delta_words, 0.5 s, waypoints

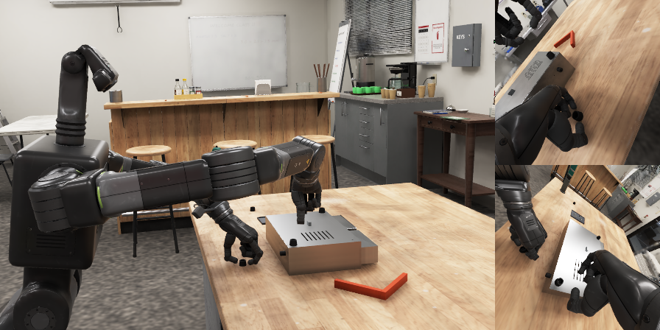R 120 405 1328, 0 100 -1, 8 1 100, 17, tips 17 24 106, 17 69 107, 6 43 74, -10 40 66, -21 39 59. L -33 543 1400, 0 100 0, -94 0 34, 17, tips 17 -25 106, 17 -69 107, 6 -44 74, -10 -40 66, -22 -39 60. Base. Camera 1303, -1 19 98, 100 4 0

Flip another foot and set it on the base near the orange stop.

R right 0 open 1t500500500i500500500m500500500r500500500l500500499 L right 0 close 8t500495499i501504500m500500500r500500499l501499499 B500500500
